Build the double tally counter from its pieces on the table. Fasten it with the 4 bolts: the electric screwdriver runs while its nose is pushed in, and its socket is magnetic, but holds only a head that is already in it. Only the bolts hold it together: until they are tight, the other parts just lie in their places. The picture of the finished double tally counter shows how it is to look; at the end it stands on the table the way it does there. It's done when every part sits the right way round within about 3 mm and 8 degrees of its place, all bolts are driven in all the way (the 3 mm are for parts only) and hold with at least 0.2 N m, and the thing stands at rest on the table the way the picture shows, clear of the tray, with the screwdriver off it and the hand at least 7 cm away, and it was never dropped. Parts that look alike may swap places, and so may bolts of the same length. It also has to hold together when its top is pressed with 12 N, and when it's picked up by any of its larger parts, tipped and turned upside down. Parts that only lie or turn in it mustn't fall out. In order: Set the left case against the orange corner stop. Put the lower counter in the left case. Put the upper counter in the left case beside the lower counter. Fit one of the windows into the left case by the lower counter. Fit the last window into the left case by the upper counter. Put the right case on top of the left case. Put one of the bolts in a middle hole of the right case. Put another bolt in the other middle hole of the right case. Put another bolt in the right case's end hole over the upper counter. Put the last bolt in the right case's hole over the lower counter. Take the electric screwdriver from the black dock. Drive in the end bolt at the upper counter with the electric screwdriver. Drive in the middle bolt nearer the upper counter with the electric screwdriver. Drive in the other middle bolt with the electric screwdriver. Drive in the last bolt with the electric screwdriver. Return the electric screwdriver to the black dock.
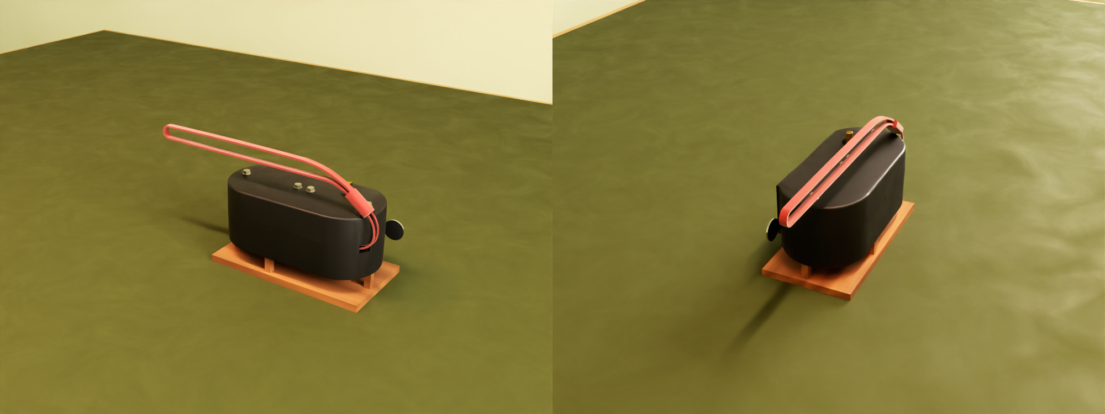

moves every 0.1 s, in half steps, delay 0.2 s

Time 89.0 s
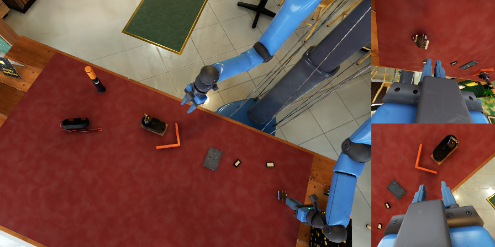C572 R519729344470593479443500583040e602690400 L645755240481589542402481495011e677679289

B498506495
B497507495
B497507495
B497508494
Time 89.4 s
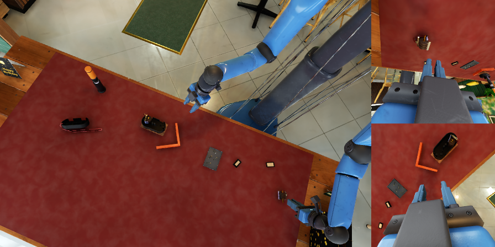C572 R522728345469593479445500583040e605690399 L646755238481589542402481496011e678679287

B496509493
B496509493
B496509493
B496510493
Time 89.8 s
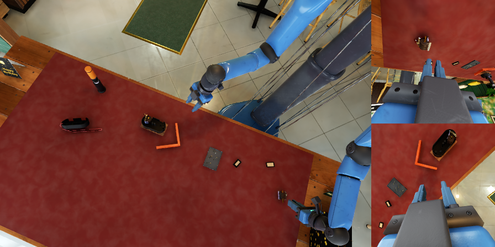C572 R525728346469593480446500584040e609690399 L647755238482589542402481498011e680679286

B496510493
B497509493
B496509493
B496510493
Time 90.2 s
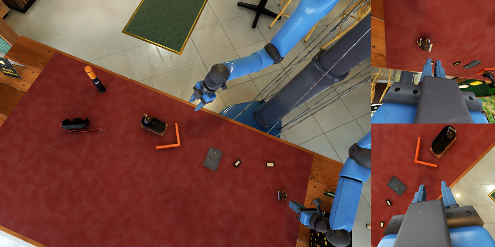C572 R528728347468593481448500585040e614690399 L648755236483589543402481500011e683679284

B496510493
B497509493
B497508494
B497507494
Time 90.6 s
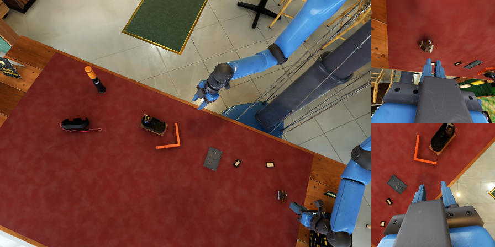C572 R532728349468593481450500587040e618690398 L649755235484589543402481502011e685679282

B497507495
B497506495
B498506496
B498505496
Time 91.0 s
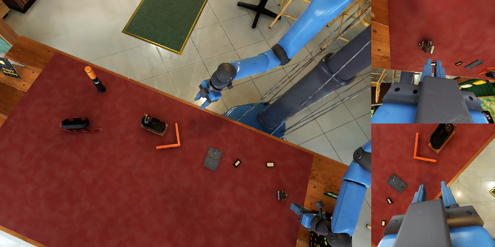C572 R534728349467593482451500587040e622690397 L650755234485589543402481504011e686679280

B498504497
B499503498
hold
hold
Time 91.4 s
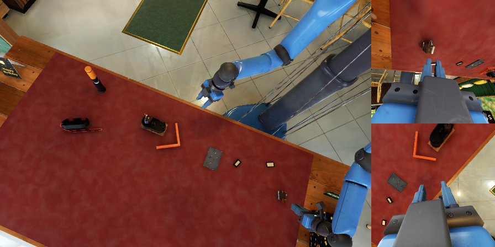C572 R536728350467593482452500588040e624690397 L650755233485589544402481505011e687679279

hold
hold
hold
hold
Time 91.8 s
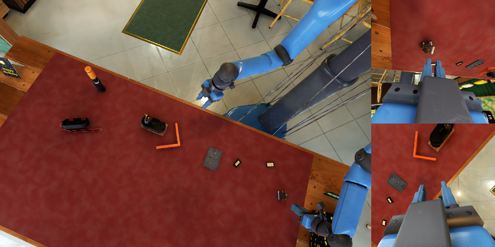C572 R536728350467593482452500588040e625690397 L650755233485589544402481505011e687679279

hold
hold
hold
hold
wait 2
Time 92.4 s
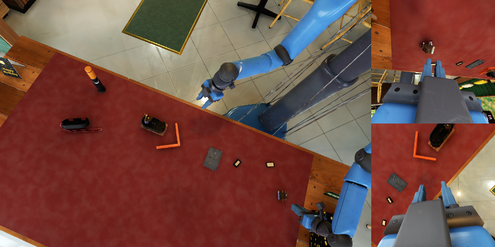C572 R536728350467593482452500588040e625690397 L650755233485589544402481505011e687679279

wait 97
L502500496500502500500
L506500494500504500500
L508500493500504500500
L506500494
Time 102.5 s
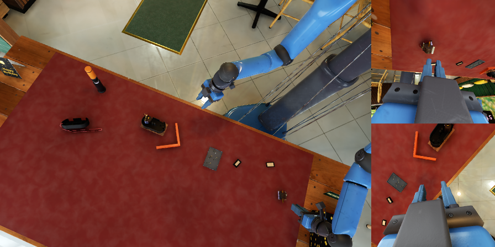C572 R536728350467593482452500588040e625690397 L650755233485589544402481506011e687679278

hold
hold
hold
hold
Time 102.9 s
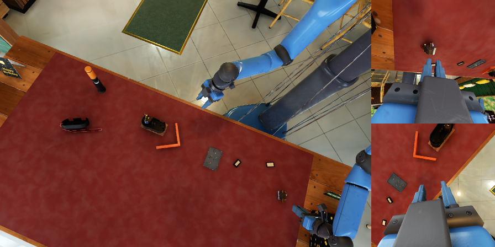C572 R536728350467593482452500588040e625690397 L651755232486589544402481508011e687678277

hold
R500502500 L501502502
R500514500e500516500 L501514502e500516500
R500532500e500534500 L500532500e500534500
R500546500e500548500 L500544500e500548500
R500550500e500554500 L499550498e500554500
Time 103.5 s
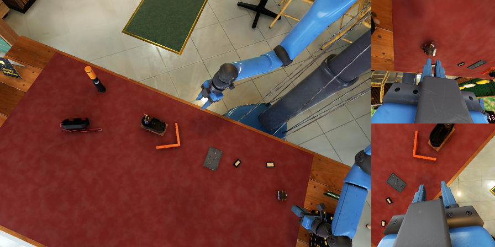C572 R536731350467593482452500588040e625691397 L652758232486589544402481508011e687679277

R500552500e500556500 L500552500e500556500
R500546500e500554500 L500546500e500554500
R501532502e499544498 L502534499e500546500
R501514502 L502516499
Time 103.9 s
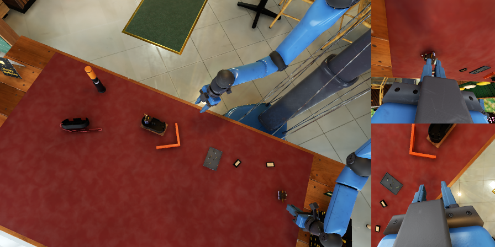C572 R536742350467593482452500588040e625701397 L651769232486589544402481508011e687689277

L500502500
hold
hold
hold
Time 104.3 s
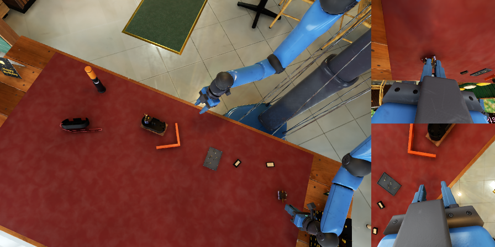C572 R536745350467593482452500588040e625707397 L651772232486589544402481508011e687695277

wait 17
L500502500
L499506503
L499512505
L499520510
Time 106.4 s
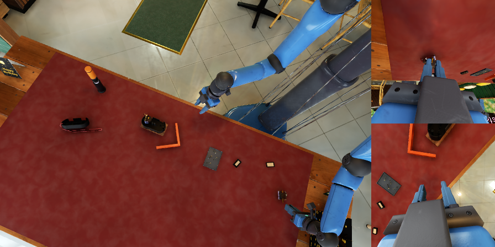C572 R536745350467593482452500588040e625707397 L651773232486589544402481508011e687695277

L497526511
L496528514
L496524514
L497520511
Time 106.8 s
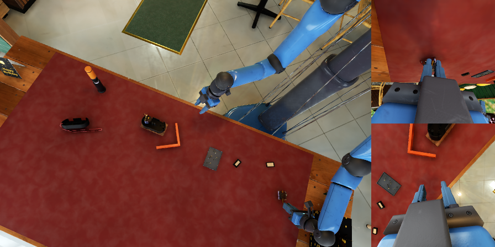C572 R536745350467593482452500588040e625707397 L651777233486589544402481507011e687695277

L498514508
L498508504
L499506503
L500502500
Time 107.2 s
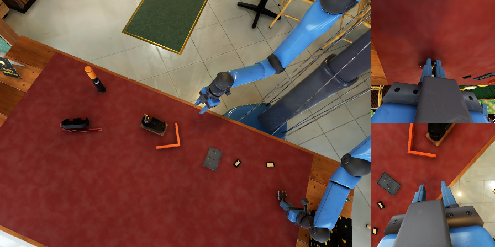C572 R536745350467593482452500588040e625707397 L650782236486589544402481508011e686695277

hold
L502498499500502500488
hold
L500500500
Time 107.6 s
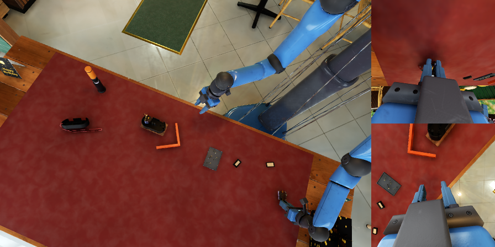C572 R536745350467593482452500588040e625707397 L650782236486589544402481508011e686695277

hold
hold
hold
hold
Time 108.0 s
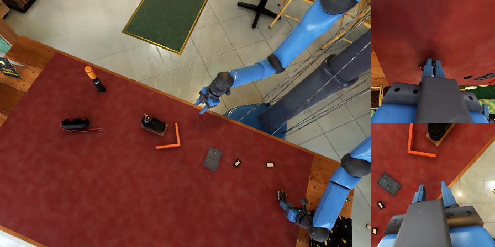C572 R536745350467593482452500588040e625707397 L650782236487589544402481508005e686695276

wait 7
L500496500
L501492502
L501484502
L501474502
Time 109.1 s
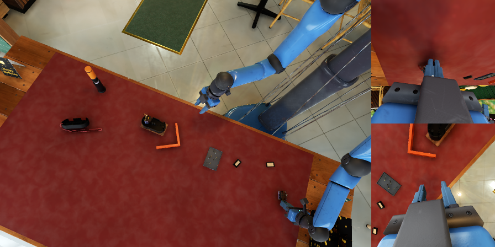C572 R536745350467593482452500588040e625707397 L650782236487589544402481508004e686695277

L500466500
L498462501
L498468501
L500480500
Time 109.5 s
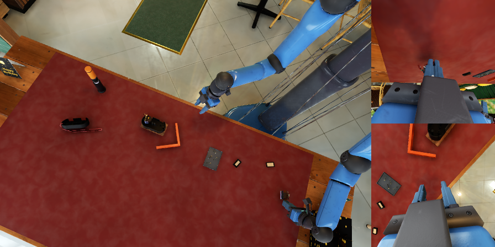C572 R536745350467593482452500588040e625707397 L650776236487589544402481508004e687697280

hold
hold
hold
hold
